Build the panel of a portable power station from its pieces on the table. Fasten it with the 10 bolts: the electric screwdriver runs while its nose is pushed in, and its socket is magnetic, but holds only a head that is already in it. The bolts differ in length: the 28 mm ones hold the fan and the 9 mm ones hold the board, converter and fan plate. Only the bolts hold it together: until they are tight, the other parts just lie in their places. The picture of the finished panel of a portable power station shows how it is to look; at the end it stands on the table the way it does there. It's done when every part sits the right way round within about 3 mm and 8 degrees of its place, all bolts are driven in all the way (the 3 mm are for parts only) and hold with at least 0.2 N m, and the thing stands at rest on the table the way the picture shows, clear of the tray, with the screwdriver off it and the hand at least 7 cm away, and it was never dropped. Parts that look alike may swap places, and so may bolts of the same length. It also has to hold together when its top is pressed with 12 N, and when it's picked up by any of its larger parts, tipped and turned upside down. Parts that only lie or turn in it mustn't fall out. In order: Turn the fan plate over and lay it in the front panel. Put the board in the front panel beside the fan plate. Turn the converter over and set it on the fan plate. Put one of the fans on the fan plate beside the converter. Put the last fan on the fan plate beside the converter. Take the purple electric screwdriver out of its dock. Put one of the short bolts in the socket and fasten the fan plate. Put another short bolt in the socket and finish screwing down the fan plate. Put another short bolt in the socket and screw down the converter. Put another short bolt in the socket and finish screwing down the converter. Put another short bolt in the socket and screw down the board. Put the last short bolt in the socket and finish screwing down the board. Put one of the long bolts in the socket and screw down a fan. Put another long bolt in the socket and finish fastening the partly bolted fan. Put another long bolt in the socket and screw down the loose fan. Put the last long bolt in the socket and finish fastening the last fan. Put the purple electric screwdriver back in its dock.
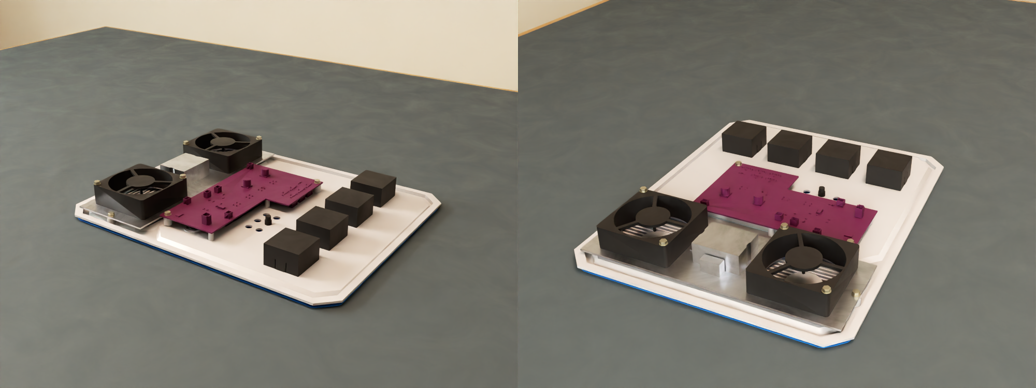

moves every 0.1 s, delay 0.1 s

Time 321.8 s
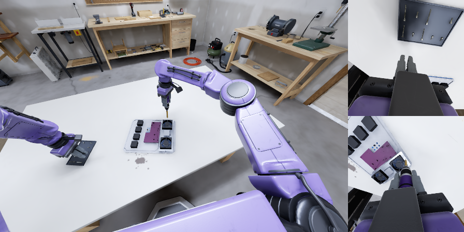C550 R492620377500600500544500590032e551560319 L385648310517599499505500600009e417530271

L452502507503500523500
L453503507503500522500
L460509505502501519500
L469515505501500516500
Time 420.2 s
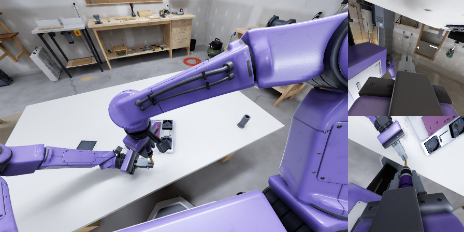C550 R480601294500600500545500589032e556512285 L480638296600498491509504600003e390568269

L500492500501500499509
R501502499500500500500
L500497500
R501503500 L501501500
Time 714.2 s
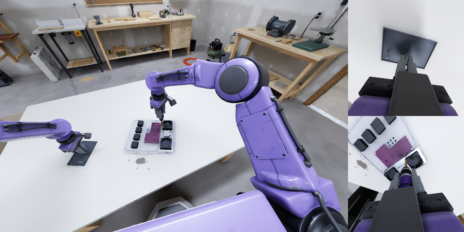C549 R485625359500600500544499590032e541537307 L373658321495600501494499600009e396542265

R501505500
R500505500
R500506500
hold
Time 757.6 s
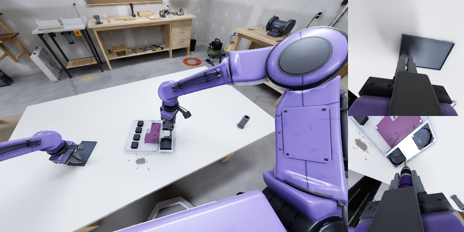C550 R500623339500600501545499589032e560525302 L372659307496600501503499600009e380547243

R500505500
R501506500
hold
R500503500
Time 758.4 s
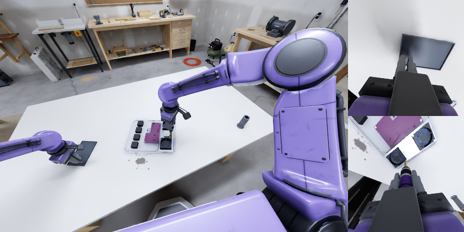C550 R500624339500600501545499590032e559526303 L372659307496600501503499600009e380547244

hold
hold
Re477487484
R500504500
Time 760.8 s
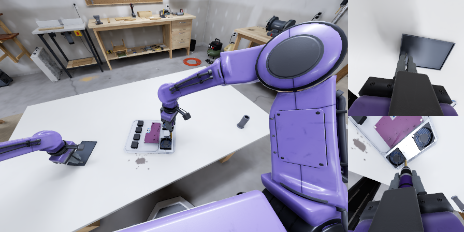C549 R500625339500600501545499590032e553523299 L372659307496600501503499600009e380547244

hold
hold
R500505500
hold
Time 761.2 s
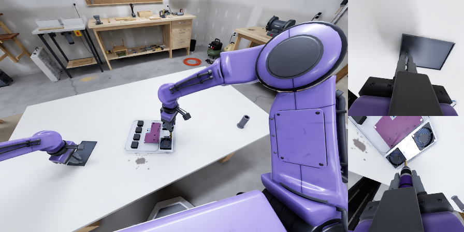C550 R500625339500600501545499590032e553523299 L372659307496600501503499600009e380547244

hold
hold
hold
hold
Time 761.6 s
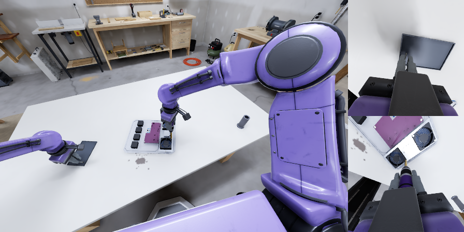C549 R500626339500600501545499590032e553523299 L372659307496600501503499600009e380547244

hold
hold
R500505500
hold
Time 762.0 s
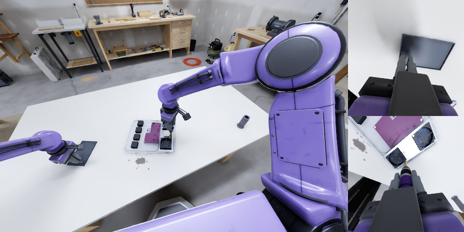C549 R500626339500600501545499590032e553523299 L372659307496600501503499600009e380547244

hold
hold
hold
hold
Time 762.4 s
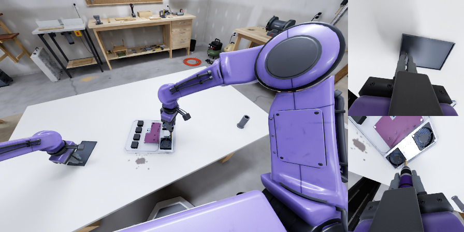C549 R500626339500600501545499590032e553523299 L372659307496600501503499600009e380547244

hold
R500505500
hold
hold
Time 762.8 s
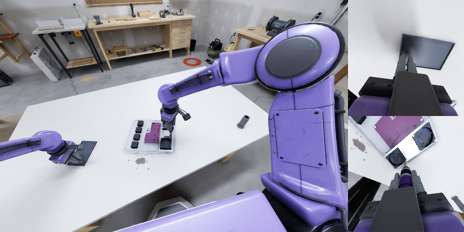C549 R500626339500600501545499590032e553523299 L372659307496600501503499600009e380547244

hold
hold
hold
hold
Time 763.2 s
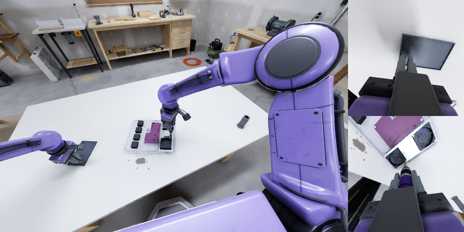C549 R500626339500600501545499590032e553523299 L372659307496600501503499600009e380547244

R500505501
hold
hold
R500505500 L500504501
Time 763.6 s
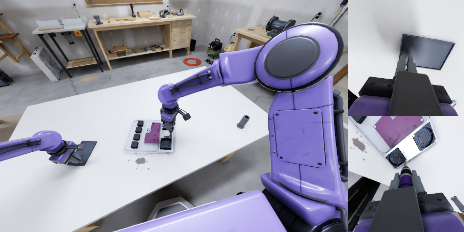C549 R500626340500600501544499590032e553523299 L372659307496600501503499600009e380547244

L500509501
L500512501
L501511501
L501507501
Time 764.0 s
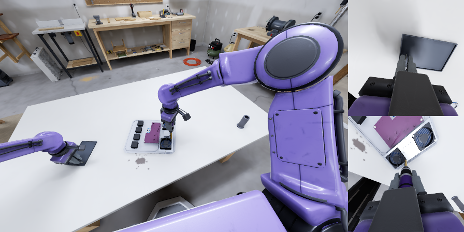C549 R500626340500600501545499590032e553523299 L372661307496600501503499600009e380548245

hold
L500501501
R500504500
hold
R500505500
hold
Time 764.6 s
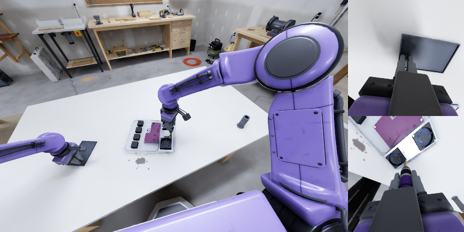C550 R500626339500600501545499590032e553523299 L373663307496600501503499600009e380549246

L500501501
L500503501
L500505501
L499506501
L499505501
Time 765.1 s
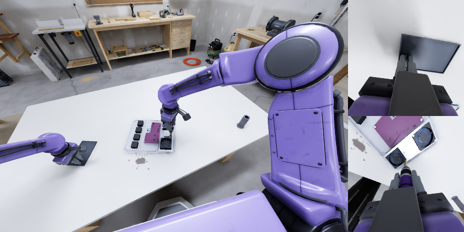C549 R500626340500600501545499590032e553523299 L373664308496600501503499600009e380549247

hold
hold
L500501500
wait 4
L500501500500500500497
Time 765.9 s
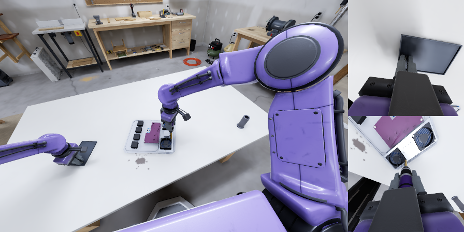C549 R500626340500600501545499590032e553523299 L372665308496600501503499600009e380550247

hold
L500501501500500500497
L500501501
hold
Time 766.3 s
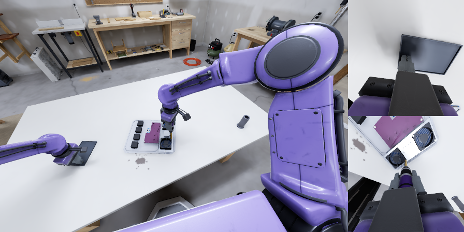C549 R500626340500600501545499590032e553523299 L372665308496600501503499600002e380550247

L500501501500500500507
hold
hold
hold
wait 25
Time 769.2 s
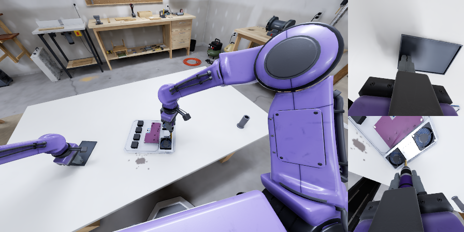C549 R500626340500600501545499590032e553523299 L372665308496600501503499600002e380550247

hold
hold
hold
hold
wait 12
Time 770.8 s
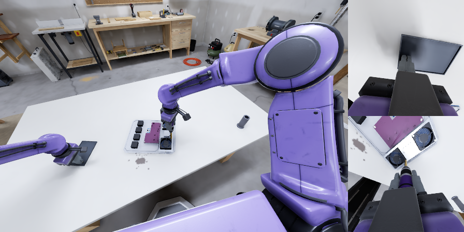C549 R500626340500600501545499590032e553523299 L372665308496600501503499600002e380550247

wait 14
R500502500 L500495501
R500499500 L500485501e499494491
R501494500 L509478500500500497500
R501489500 L523478497499500491500
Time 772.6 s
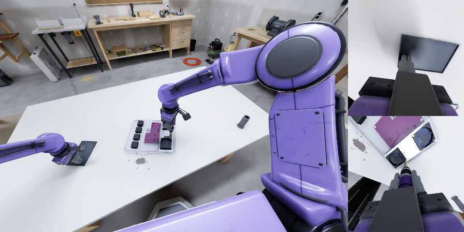C550 R500625339501600501545499590032e553523298 L372662307496600501503499600002e380549246

R500481499 L539483495498500485500
R499470498 L548489495498501480500e492508486
R495467490 L553493494498501478500
R490470477 L555496493498501477500e490517490
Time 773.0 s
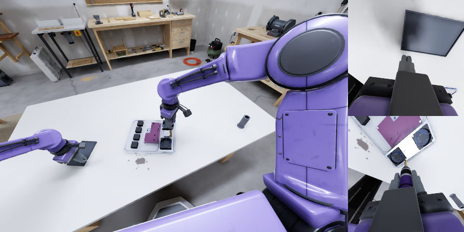C550 R499618339500600501545499590032e555520296 L386656306513599500503500600002e378547240

R484476462 L555497493498500478500
R480481452 L554496494498500478500
R477484447 L554496494498500477500e493518496
R476486445 L554495494498500477500
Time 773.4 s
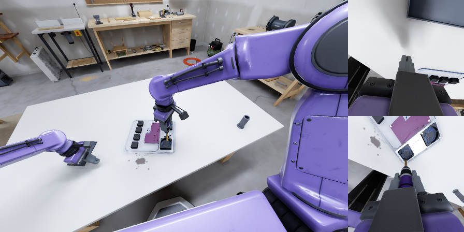C550 R494610326500600501545499589032e555514288 L405655304539592497504501600002e376553237

R475486445 L554495493498500477500
R475486445e496492481 L554495493498500477500
R478486448e502497493 L553494493498500477500
R481488455e506501504 L553494494498500478500
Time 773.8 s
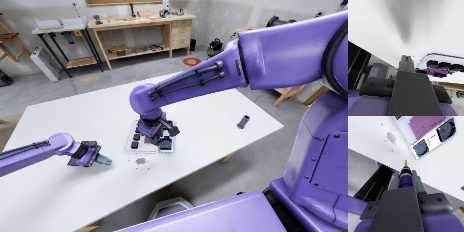C550 R486605306500600501545499589032e552509279 L424653302562578495505503600002e374558238

R486491466499500501500e506503508 L553494494498500478500
R491494478 L553494494498500478500
R495496488e503503506 L552493494499500477500
L552492494499500477500
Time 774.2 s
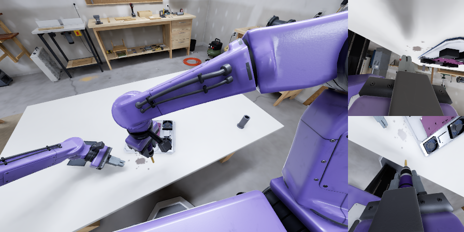C550 R481602295500600501545499590032e553510279 L442650300580559493506504600002e374564240

L552492494498500477500
L552492494498500478500
L550492494498500478500
L547493494498499478500
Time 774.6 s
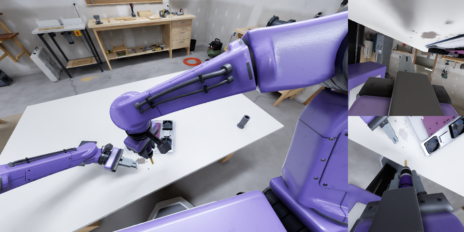C550 R481602294500600501544500590032e554510281 L461648298593536491508504600002e375572246

L543493494498499479500
L538494495498499480500e509532512
L532494496499500482500
L527496497499500484500
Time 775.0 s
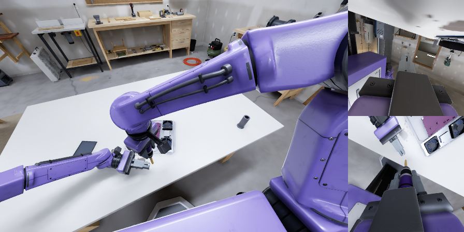C550 R481602294500600501545500590032e554511281 L475646296599512491509504600002e378582252

L519498498499500488500
L511499499499499493500
hold
L501500499
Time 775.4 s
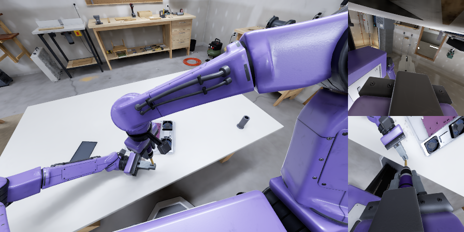C550 R481603294500600500545500590032e553510281 L482645296600498491509503600002e381590255

hold
hold
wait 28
L499498500
L497495501
